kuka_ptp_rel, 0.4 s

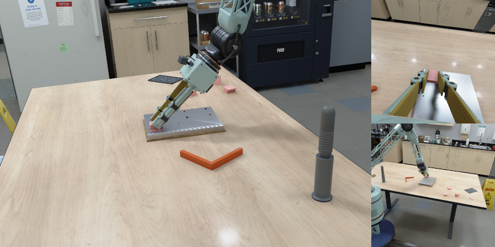R joints 97 42 121 121 34 22, 92 -841 58, 41 -58 -70, -81 -58 0, 32. Torso joints 5. Base. Camera 1176 -189 550, -82 -42 -38, -43 90 -6

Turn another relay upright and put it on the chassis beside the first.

PTP_REL {A1 0.01, A2 -0.18, A3 0.02, A4 -0.20, A5 -0.07, A6 0.23}
GRIP(43.9)
